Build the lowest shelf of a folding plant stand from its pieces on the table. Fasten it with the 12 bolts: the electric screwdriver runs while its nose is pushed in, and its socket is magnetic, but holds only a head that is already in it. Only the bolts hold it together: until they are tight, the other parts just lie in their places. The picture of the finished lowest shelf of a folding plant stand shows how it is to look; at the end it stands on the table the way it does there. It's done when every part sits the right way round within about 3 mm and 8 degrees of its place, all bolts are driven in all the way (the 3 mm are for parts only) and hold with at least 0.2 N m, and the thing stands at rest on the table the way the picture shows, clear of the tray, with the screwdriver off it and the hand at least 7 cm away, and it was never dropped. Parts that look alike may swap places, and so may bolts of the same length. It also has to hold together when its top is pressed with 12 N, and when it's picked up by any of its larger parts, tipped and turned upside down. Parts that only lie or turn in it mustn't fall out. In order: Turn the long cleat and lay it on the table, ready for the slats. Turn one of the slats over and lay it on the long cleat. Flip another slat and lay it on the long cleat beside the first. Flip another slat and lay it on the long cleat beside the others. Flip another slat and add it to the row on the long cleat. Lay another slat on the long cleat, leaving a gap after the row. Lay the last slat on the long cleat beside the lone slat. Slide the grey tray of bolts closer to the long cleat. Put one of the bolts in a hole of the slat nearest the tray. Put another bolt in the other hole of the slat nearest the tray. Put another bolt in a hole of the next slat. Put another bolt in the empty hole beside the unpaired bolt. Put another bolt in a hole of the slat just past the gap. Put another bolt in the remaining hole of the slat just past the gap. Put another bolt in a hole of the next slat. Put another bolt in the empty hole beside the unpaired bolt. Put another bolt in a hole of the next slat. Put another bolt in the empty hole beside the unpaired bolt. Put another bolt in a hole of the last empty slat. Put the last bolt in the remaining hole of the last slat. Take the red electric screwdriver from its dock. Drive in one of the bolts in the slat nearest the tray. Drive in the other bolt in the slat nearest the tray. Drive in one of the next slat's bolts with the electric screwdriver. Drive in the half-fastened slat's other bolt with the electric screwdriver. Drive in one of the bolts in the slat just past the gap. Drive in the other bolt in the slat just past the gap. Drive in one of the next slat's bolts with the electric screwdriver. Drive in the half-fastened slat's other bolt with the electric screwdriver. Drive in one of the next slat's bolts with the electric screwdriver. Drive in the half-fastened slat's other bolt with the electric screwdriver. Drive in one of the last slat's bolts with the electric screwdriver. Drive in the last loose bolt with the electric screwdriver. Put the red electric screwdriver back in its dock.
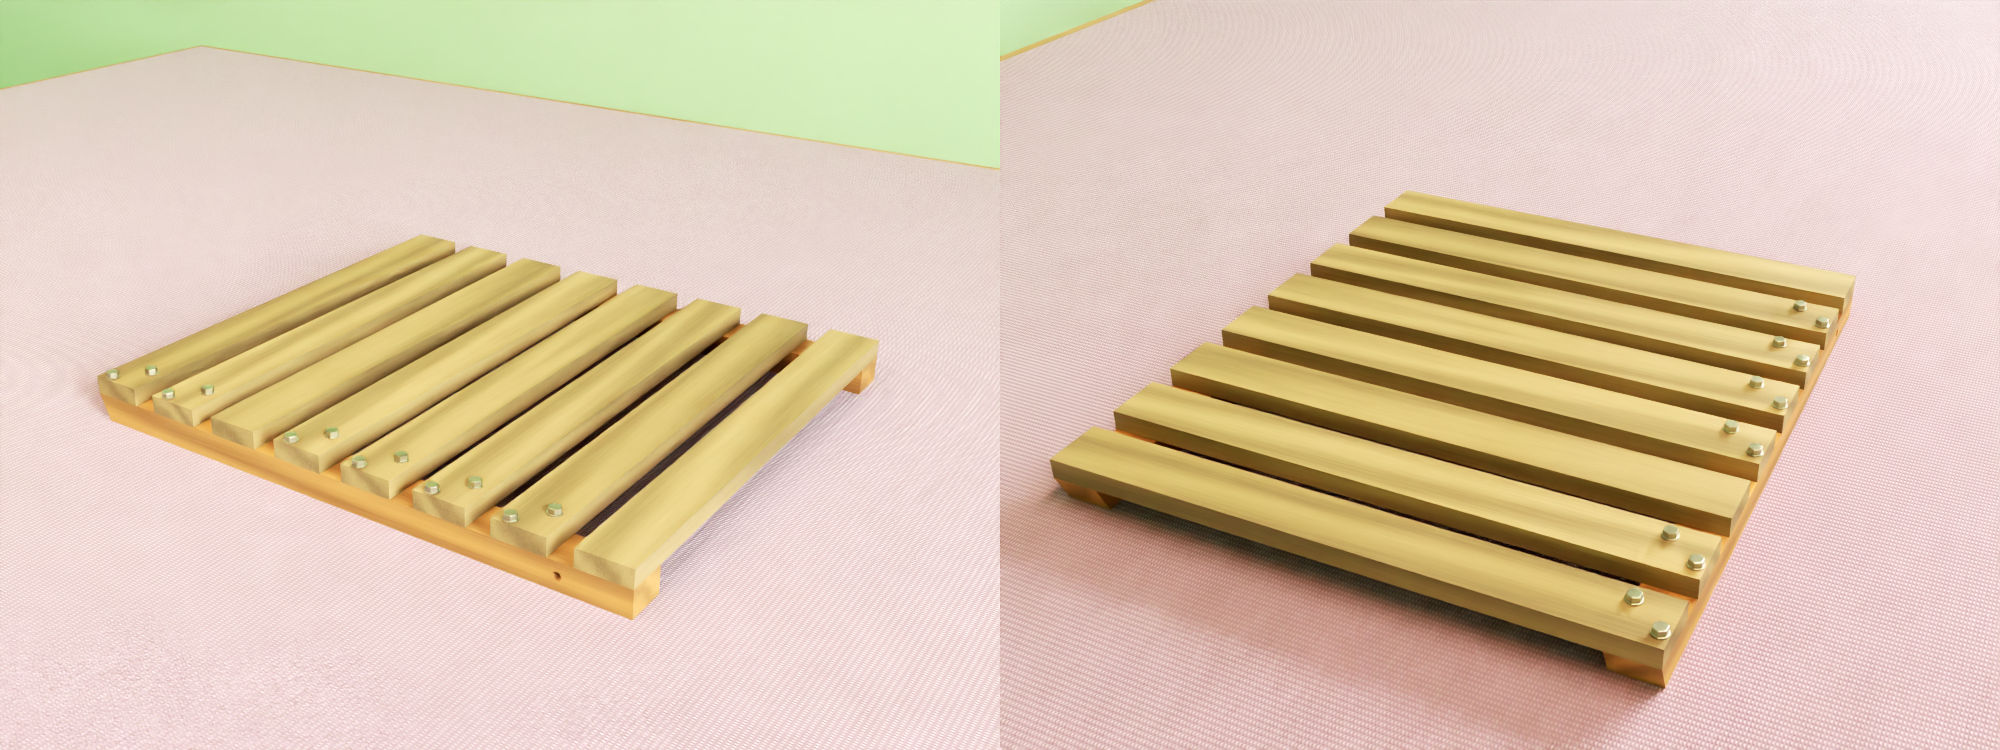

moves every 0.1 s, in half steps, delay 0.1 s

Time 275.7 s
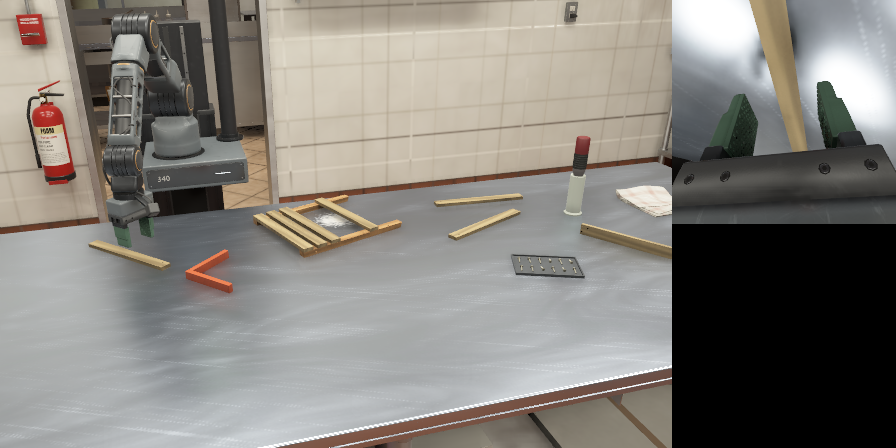C523 R380645568500600499447500415058e378530626

R547514469
R530510480
R514504489
hold
R500500500500500500497
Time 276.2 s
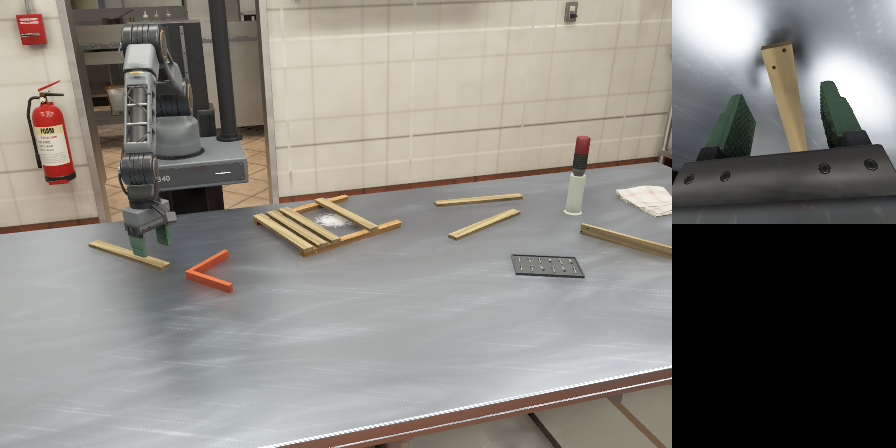C523 R390647562501600499447500415063e384536621

hold
hold
R500500500500500500507
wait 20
R500504500500500500491
R497514500
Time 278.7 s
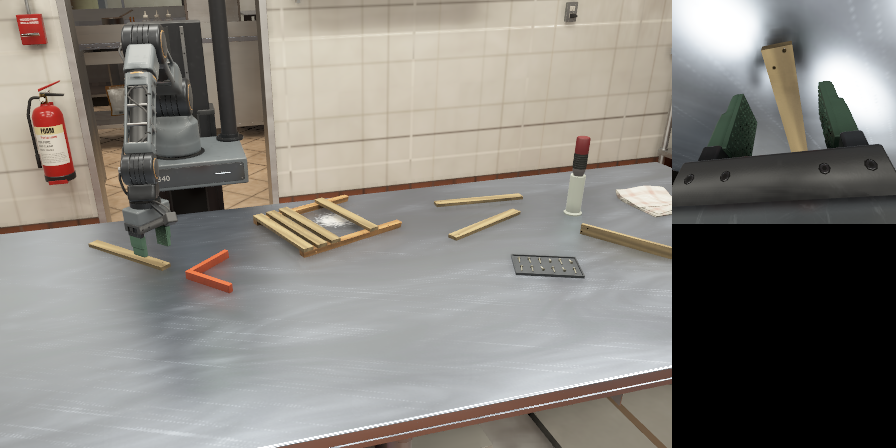C523 R390647562501600499447500415060e384536621

R496524501500500500483
R497530502
R498530501
R498528501
R498522501
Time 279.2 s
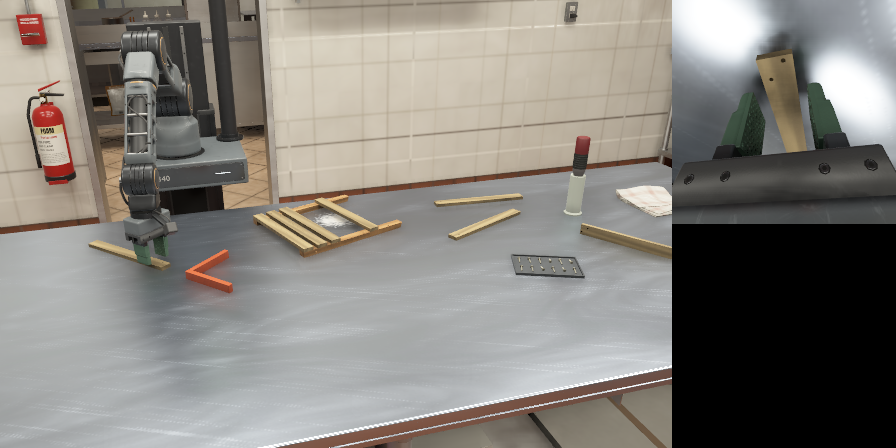C523 R389654562501600499447500415043e384540619

R500512500
R500504500
hold
R500500500500500500460
R500500500500500500460
R500500500500500500460
